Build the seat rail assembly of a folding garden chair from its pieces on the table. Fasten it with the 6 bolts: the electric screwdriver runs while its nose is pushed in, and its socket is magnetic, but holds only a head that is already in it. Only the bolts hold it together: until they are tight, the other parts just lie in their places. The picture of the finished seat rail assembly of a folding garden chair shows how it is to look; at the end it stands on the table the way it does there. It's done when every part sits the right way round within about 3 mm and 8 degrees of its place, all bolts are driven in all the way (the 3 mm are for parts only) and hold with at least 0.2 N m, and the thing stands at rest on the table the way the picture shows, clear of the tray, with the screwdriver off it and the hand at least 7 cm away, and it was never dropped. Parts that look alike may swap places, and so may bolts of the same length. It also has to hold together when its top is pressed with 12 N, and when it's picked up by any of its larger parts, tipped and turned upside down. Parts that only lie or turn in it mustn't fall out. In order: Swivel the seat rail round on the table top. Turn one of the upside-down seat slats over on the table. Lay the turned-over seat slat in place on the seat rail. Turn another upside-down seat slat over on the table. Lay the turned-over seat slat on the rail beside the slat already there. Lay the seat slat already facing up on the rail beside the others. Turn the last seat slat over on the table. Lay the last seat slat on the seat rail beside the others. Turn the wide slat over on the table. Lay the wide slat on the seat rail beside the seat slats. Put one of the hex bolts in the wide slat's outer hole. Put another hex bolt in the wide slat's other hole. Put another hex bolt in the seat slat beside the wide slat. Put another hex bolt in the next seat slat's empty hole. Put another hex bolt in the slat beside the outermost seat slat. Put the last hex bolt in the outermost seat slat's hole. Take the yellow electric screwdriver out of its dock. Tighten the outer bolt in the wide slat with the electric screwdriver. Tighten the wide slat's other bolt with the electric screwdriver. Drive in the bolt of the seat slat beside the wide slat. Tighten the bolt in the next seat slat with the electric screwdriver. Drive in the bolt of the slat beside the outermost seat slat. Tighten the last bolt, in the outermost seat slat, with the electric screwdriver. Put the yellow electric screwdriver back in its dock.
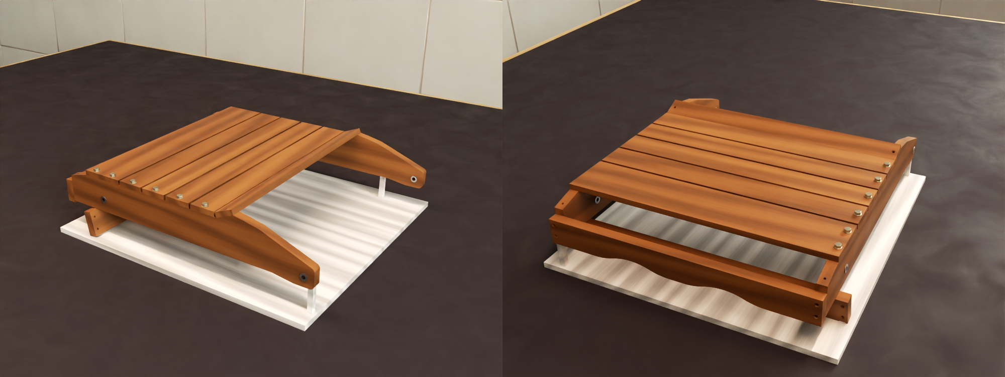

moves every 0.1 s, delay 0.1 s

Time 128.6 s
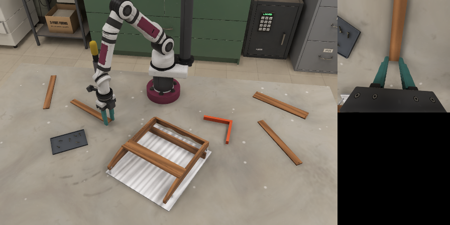C544 R430747489498600502562499578028

R500504499
hold
R500500500
hold
hold
R500500500500500500520
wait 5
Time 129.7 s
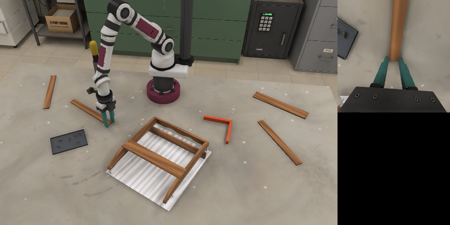C544 R430749489499600500563500578028

hold
hold
hold
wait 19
R497499502500500500503
R491495508
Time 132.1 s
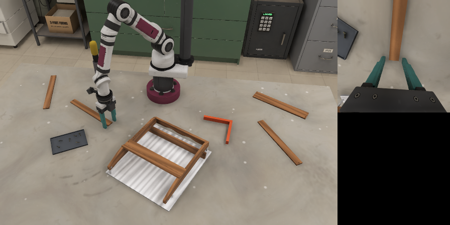C544 R430749489499600500563500578048

R482494515
R472496523500500500495
R464499528
R461500531
R460500532501501500500
